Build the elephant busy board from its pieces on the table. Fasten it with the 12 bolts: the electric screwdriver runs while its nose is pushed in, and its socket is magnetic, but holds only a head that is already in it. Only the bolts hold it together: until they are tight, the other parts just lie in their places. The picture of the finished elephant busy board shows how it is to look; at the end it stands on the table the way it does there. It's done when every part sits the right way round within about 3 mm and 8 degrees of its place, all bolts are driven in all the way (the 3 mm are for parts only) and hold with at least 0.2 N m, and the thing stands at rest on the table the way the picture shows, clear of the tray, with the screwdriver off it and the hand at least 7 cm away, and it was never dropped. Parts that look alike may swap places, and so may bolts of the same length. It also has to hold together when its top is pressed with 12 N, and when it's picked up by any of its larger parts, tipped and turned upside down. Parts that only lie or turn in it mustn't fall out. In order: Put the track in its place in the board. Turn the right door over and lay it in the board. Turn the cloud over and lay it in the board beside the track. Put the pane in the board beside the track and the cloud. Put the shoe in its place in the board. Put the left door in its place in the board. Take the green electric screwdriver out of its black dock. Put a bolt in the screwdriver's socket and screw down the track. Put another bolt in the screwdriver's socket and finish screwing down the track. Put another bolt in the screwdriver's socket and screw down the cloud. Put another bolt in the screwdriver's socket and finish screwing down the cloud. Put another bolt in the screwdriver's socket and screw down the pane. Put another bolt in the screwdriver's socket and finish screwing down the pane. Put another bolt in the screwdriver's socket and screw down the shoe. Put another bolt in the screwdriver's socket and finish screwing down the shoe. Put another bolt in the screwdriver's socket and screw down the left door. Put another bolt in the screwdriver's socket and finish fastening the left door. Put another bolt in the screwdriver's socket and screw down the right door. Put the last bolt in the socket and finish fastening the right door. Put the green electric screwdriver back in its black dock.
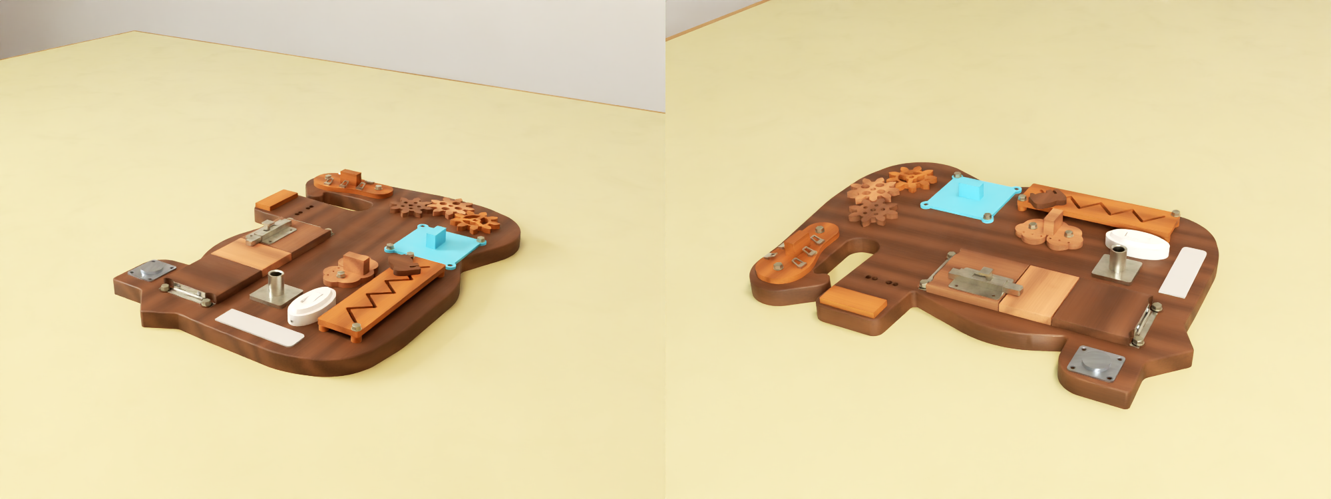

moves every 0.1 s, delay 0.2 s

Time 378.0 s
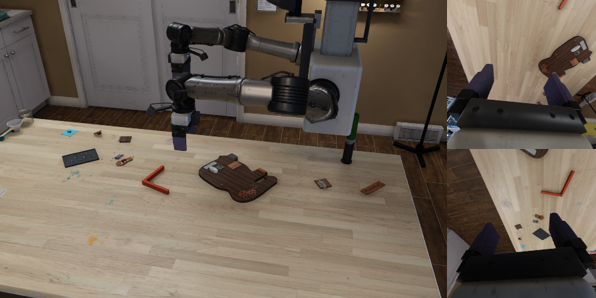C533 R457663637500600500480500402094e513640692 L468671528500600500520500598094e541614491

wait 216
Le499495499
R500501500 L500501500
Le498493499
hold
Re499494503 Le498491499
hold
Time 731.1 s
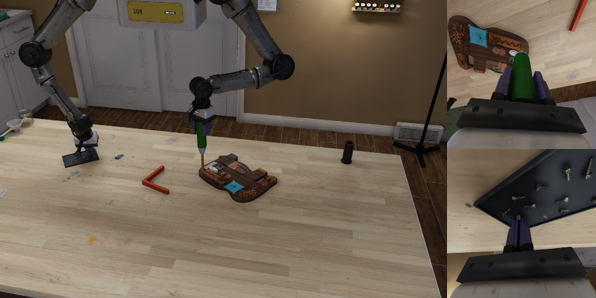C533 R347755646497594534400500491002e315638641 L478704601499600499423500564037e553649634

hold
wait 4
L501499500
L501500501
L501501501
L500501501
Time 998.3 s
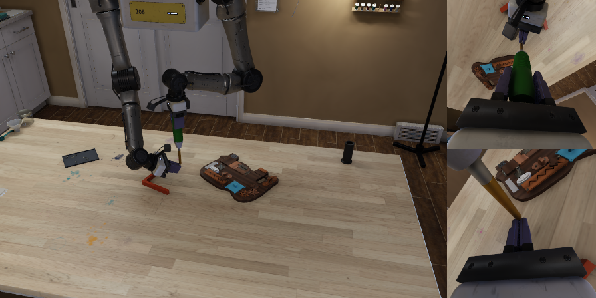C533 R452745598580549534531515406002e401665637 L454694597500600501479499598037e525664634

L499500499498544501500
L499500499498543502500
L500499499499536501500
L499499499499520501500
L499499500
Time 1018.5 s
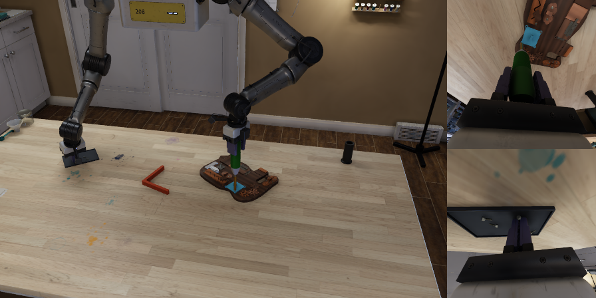C533 R332755630479594528422501437002e362661679 L510705568499600500563500577037e573629611

hold
hold
L500501500
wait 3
L501498500
L501495500
L501495500
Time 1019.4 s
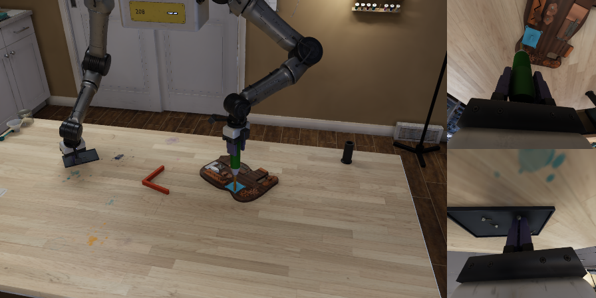C533 R332755630479594528422501437002e362661679 L510706568499600500563500577037e573628610

L500495499
hold
hold
hold
hold
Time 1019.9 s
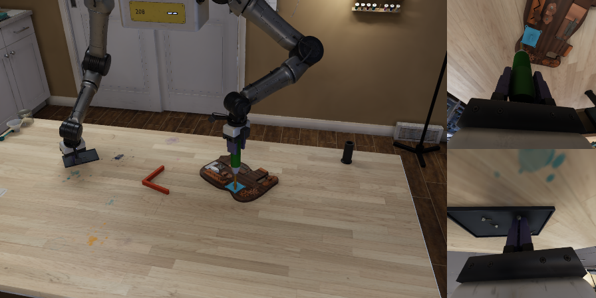C533 R332755630479594528422501437002e362661679 L510704568499600500563500577037e574628610

hold
hold
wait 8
L501499500
L500500500
L500501499
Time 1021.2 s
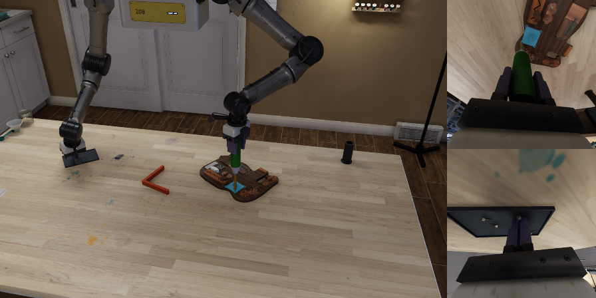C533 R332755630479594528422501437002e362661679 L510704568499600500563500577037e574628610

L500502499
L501502499
hold
L500501500
hold
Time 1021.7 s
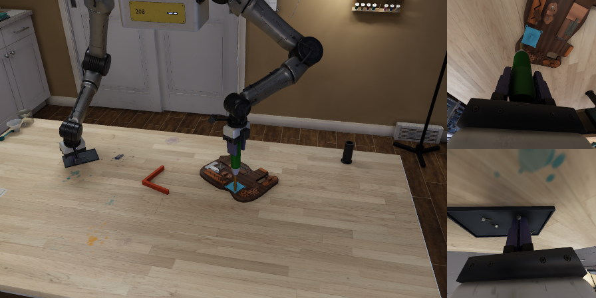C533 R332755630479594528422501437002e362661679 L510705568499600500563500577037e573628610

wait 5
L500500500
L500497500
L500496501
L500495500
hold
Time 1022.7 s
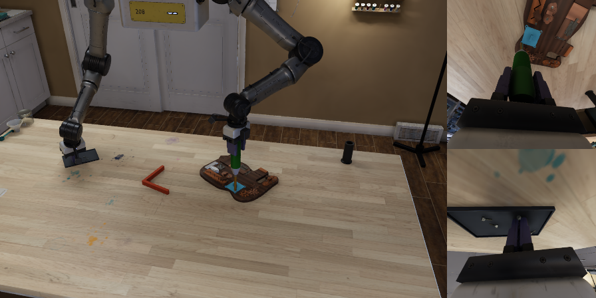C533 R332755630479594528422501437002e362661679 L510705568499600500563500577037e573628610

hold
hold
hold
hold
hold
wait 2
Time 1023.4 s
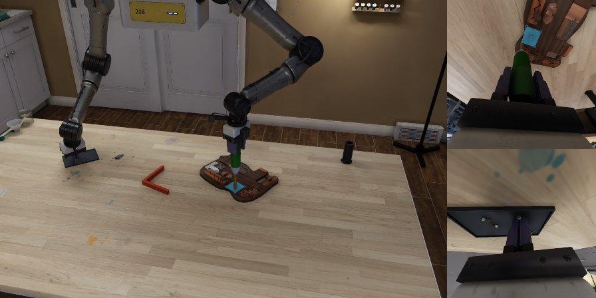C533 R332755630479594528422501437002e362661679 L510704568499600500563500577037e574628610

hold
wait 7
L501499500
hold
L500500500
L500501500
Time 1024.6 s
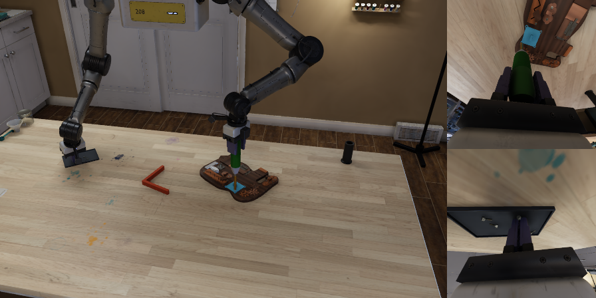C533 R332755630479594528422501437002e362661679 L510705568499600500563500577037e574628610

L500501500
L500502499
L500502499
hold
hold
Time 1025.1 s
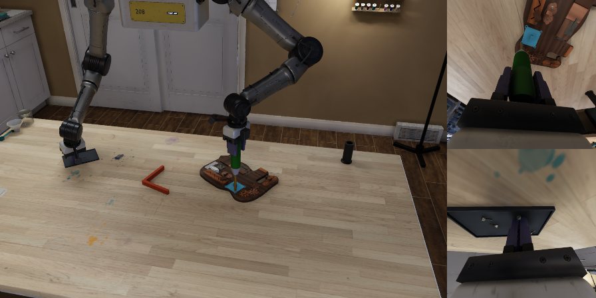C533 R332755630479594527422501437002e362661679 L510706568499600500563500577037e573629610

hold
hold
hold
hold
L500499500
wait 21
R500500500 L500499499
R500496501 L500501499
R501491501 L500502499
R502484500500499499500 L500503499
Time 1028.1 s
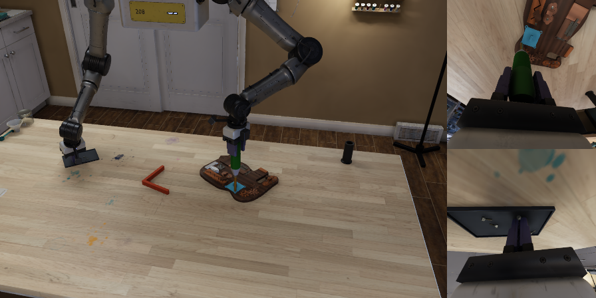C533 R332755630479594528422501437002e362661679 L510706568499600500563500577037e573629610

R507480498501498497500 L500502499
R515477495502497495500e497496511 L501503499
R525478493503495491500
R536480490503492487500 L501502500
R544482489504491484500
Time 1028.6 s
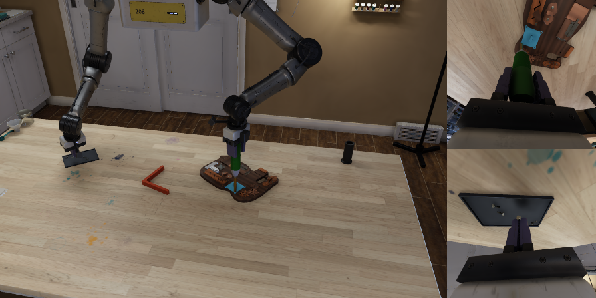C533 R337745629483594528425506434002e361659684 L510708568499600501563500577037e572630610

R548484489504490483500 L500502500
R549485488503490482500e506504494
R548487487502490482500
R547489487502490482500
R548493486501490481500 L500503499
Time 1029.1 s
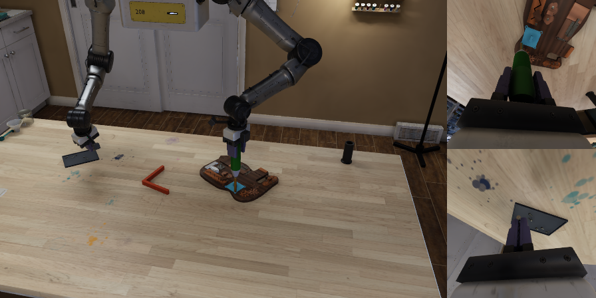C533 R361736624505594533443530423002e365661683 L510708568499600501563500577037e572630610

R549496485500490481500
R550499484499490481500 L500502500
R552501483498490481500e514506481
R552501486498490480500
R550500487497491480500
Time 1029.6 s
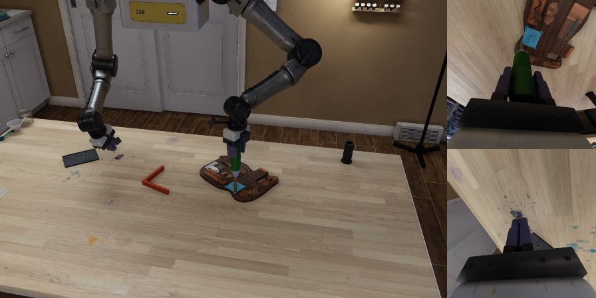C533 R387734616530588537471545415002e373665674 L510708568500600501563500577037e572630610

R550500487496492480500
R549501486495492481500
R549503487494492481500 L500502500
R549507488494493482500
R549512488493494482500
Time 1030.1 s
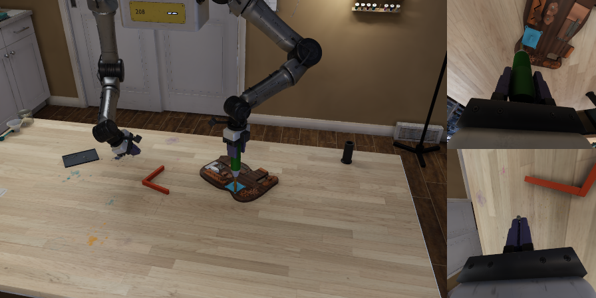C533 R413734609553576538502544410002e382667665 L510708568499600501563500577037e572630610

R549515487493494482500
R547515484492495482500
R544514482492496483500
R538512485493497485500 L500502499
R530509490494497488500 L500503499
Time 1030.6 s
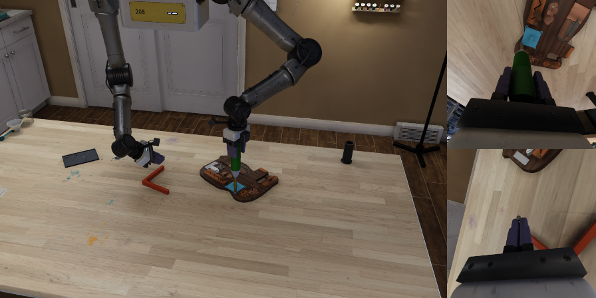C533 R439741602572559537525528407002e394667648 L510708568499600501563500577037e572630610

R520507493495498492500
R512505495497499495500 L500503500
R505502498
hold
hold
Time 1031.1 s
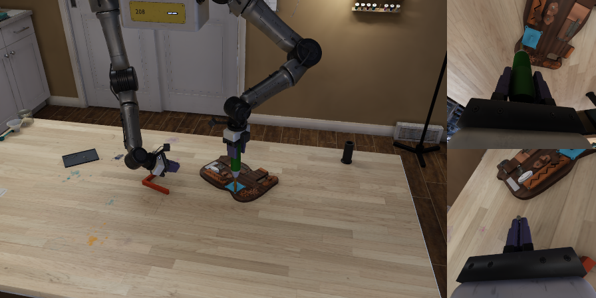C533 R452745598580549535532515406002e399665637 L510708568499600501563500577037e572630610

hold
hold
hold
hold
hold
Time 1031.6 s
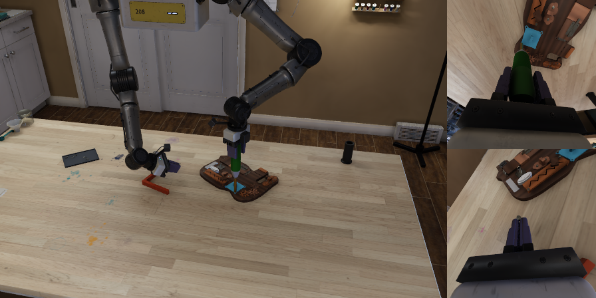C533 R452745598580549535532515406002e399665637 L510709568499600501563500577037e572630610

hold
hold
hold
hold
hold
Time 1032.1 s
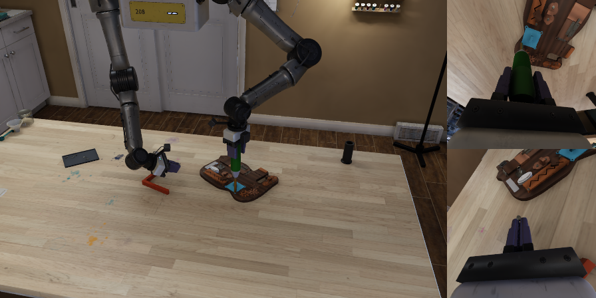C533 R452745598580549535532515406002e399665637 L510709568499600501563500577037e572630610

hold
hold
hold
hold
hold
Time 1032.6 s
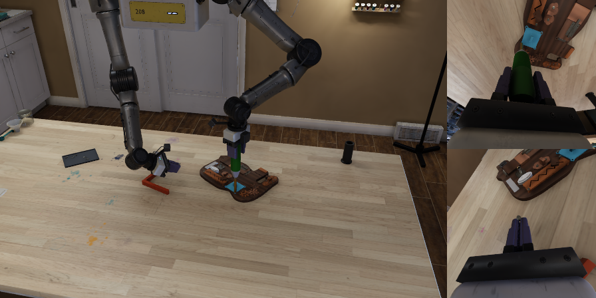C533 R452745598580549535532515406002e399665637 L510709568499600501563500577037e572630610

hold
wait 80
L500501500
L500499501
L496498503497500498500
L488499507495500492500
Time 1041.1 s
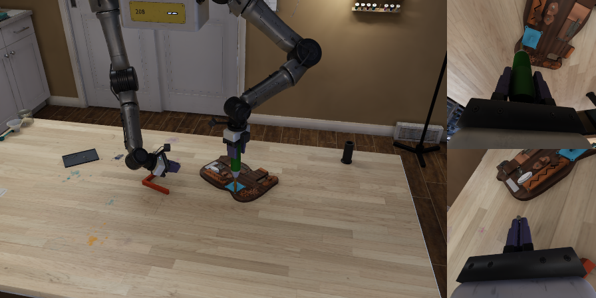C533 R452745598580549535532515406002e399665637 L510709568499600501563500577037e572630611

L480500510494500488500
L477501510494500487500
L477503510494500488500
L478505510494500488500
L479506510494500488500
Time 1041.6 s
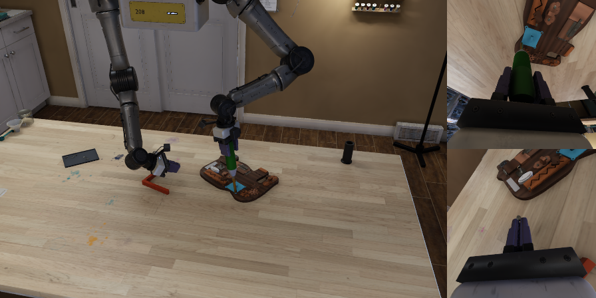C533 R452745598580549535532515406002e399665637 L502709572519598491563495578037e562641612

L479507509495500488500
L483505507496500491500
L491499504498500496500e488509504
L498493501
L501490500
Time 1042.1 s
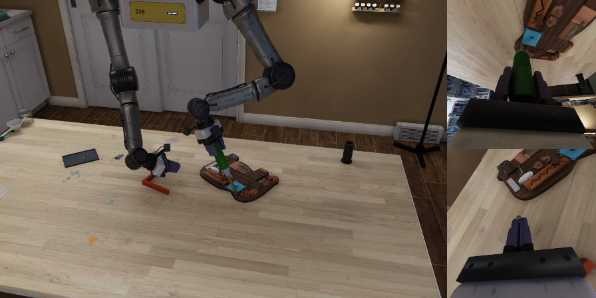C533 R451745598580549535532515406002e399665637 L492712576539590481561490578037e549652613

L500487500
L497482502501500501500
L492478506502500503500
L483476511503500506500
L473476517504500508500
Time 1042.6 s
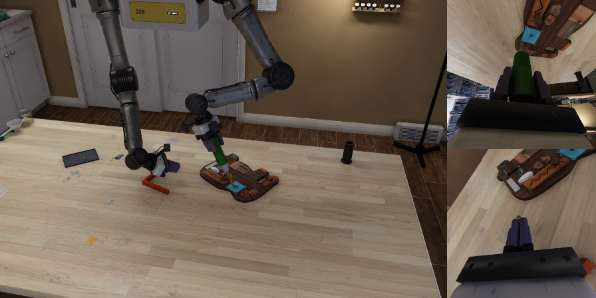C533 R452745598580549535532515406002e399665637 L491705577538591482561490578037e550651613

L463477523505500511500
L459479526506500513500
L458480527506501514500
L460480526506501513500
L462482524506500512500
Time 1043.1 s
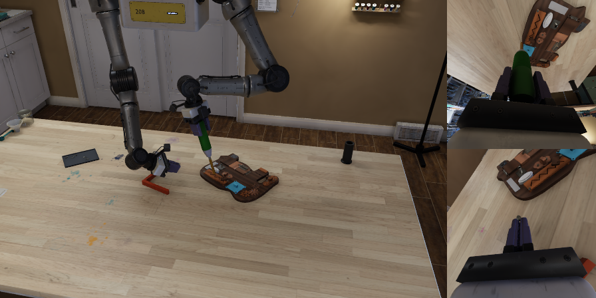C533 R452745598580549535532515406002e399665637 L474694588520598490563495578037e543656616

L465486520506500511500
L471491513504500508500
L478496507502500505500
L487500502
L494501500
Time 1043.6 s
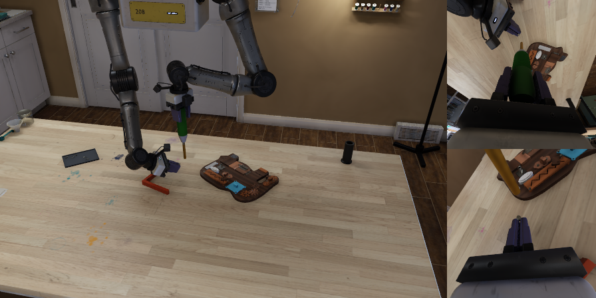C533 R452745598580549535532515406002e399665637 L456687598501600499564500577037e532661619

hold
hold
hold
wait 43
L500501499
L500504499
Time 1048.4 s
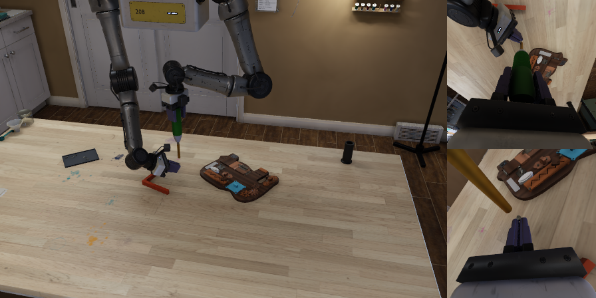C533 R452745598580549535532515406002e399665637 L454687598500600499564501577037e531662619

L500506499501500500500e501500504
L501507500
L500506500
L500505500
L501504500
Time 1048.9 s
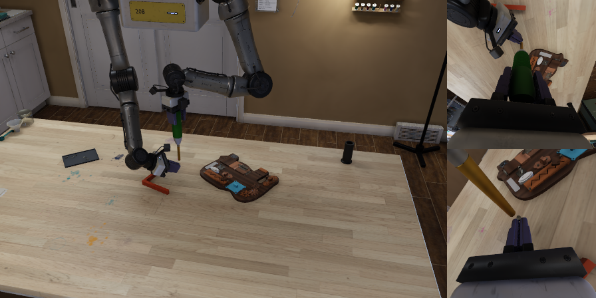C533 R452745598580549535532515406002e399665637 L454691598500600500564500577037e531661621

L501504500
L501503500
L500501499
L500500499
L500500498
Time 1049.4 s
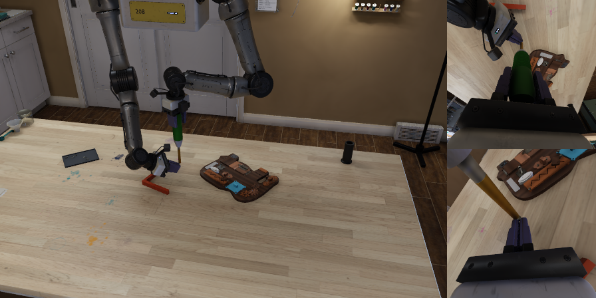C533 R452745598580549535532515406002e399665637 L454693598499600500564500577037e532661621

L500500497
R500499499 L500500497
L500499498500490500500
L500499499500474500500
L500500501500462500500
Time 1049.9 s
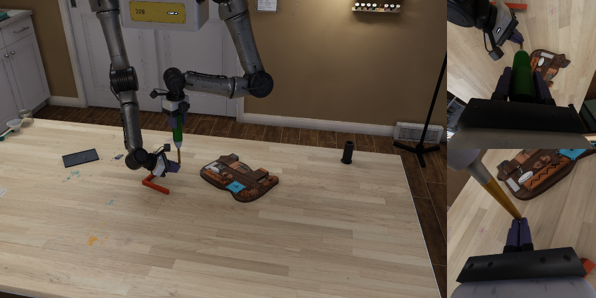C533 R452745598580549535532515406002e399665637 L454693596499600500560500580037e531661621

L500500501499458500500
L500499500500457500500e481505539
L499499500499457500500
L499499501499457500500
L500499499500457501500
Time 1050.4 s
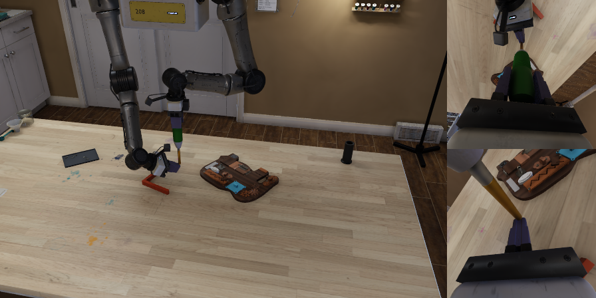C533 R452745597580549535532515406000e399665637 L454694597500600499490501599037e522664639

L500499500499457500500
L499500500499458500500
L499500500499467500500
L500499499499483500500
hold
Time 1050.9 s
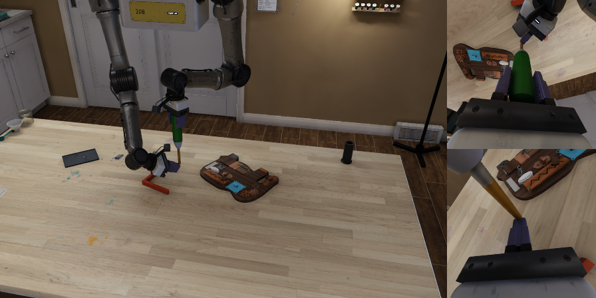C533 R451745598580549535532515406000e399665637 L454694597500600501425499566037e509663656

hold
hold
hold
hold
hold
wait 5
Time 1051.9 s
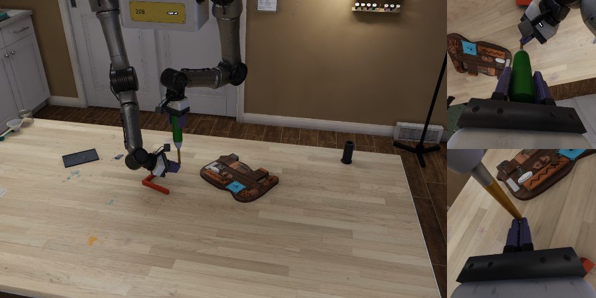C533 R452745598580549535532515406002e399665637 L454694597500600500423500563037e508663657

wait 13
R500500501500500500515
R500500501500500500508
hold
R500500500
hold
hold
hold
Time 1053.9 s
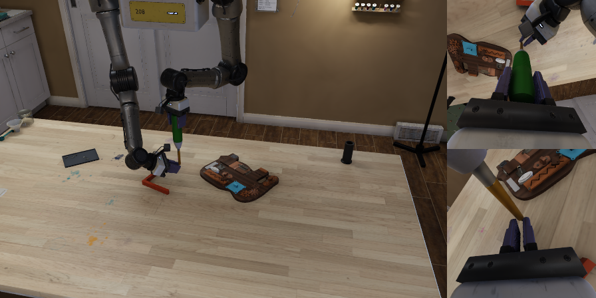C533 R452745598580549535532515406009e399665637 L454694597500600500423500563037e508663657

L500496499499500500500
L499493499
L499490499
L499489499
L500489500
L500491500
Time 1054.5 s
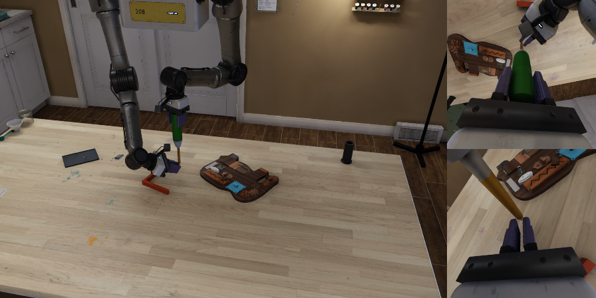C533 R452745598580549535532515406009e399665637 L454691597500600499423501563037e507663656

hold
hold
hold
hold
hold
hold
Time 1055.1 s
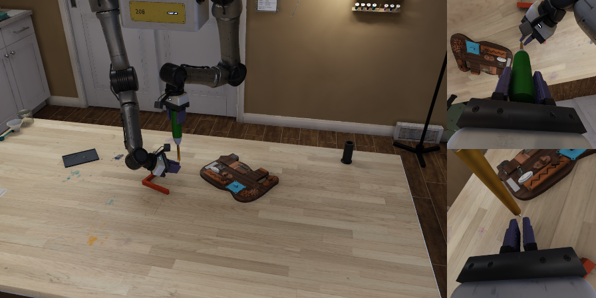C533 R452745598580549535532515406009e399665637 L454689597500600499423501563037e507663656

hold
hold
hold
hold
hold
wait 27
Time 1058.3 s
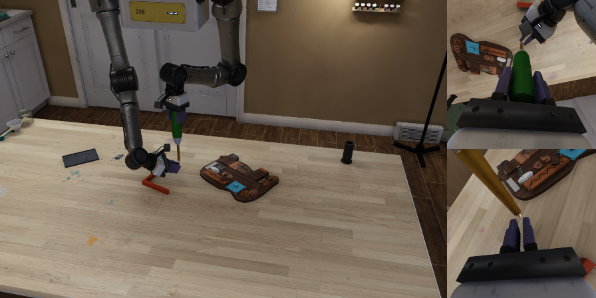C533 R452745598580549535532515406009e399665637 L454689597500600499423501563037e507663656

hold
hold
hold
hold
hold
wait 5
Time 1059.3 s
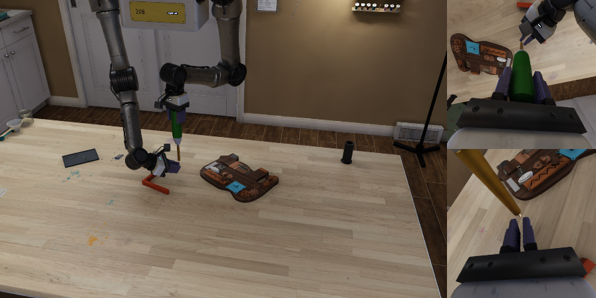C533 R452745598580549535532515406009e399665637 L454689597500600499423501563037e507663656

hold
hold
hold
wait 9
R499500499 L502499500
R496498499 L506499499
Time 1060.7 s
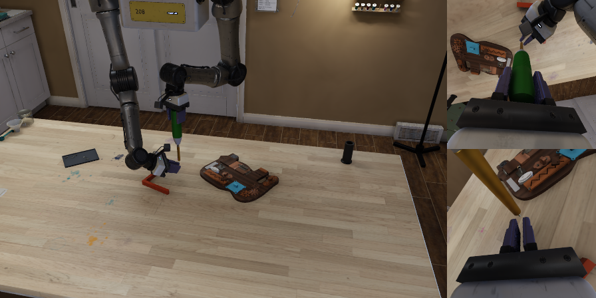C533 R452745598580549535532515406009e399665637 L454689597500600499423501563037e507663656

R491497498500500501500 L514500497
R483496500500500503500 L524501495
R473496502500500506517 L534502493
R463497507500500510500 L542501492
R457498510499501514500 L547501492
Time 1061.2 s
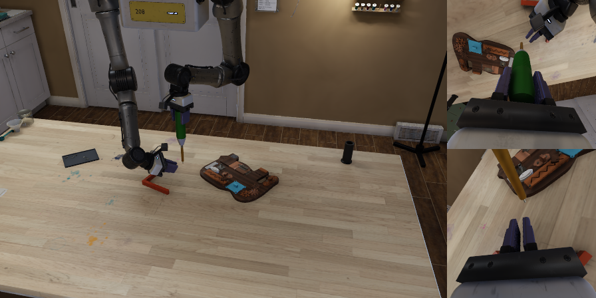C533 R446744597578551535531516406009e395666642 L462689595500600499423500563037e514662657

R454499514499501516500 L548502492
R453500517499501518500 L548504492
R452502517499502519500 L549506491e533486506
R453502516499502519500 L551506491
R451502515499502518500 L551504491
